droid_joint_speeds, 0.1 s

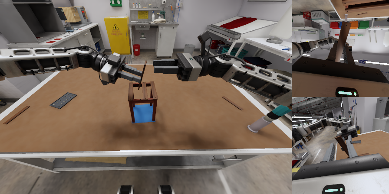R joints 71 54 -71 107 -17 41 -80, 428 -38 372, -1 100 0, 100 1 0, 36. L joints 99 45 -106 93 -6 52 77, 442 27 324, -18 -94 -27, 95 -24 20, 22. Torso joints 408. Base. Head 0 44. Camera 122 0 525, 72 0 -70, 0 -100 0

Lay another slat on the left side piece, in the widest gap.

[-0.14, 0.34, 0.16, 0.04, 0.13, 0.30, -0.09, 0.67, 0.20, -0.32, -0.11, -0.38, -0.39, 0.42, -0.09, 0.83, 0.000, 0.000, 0.000, 0.00, 0.00, 0.00]
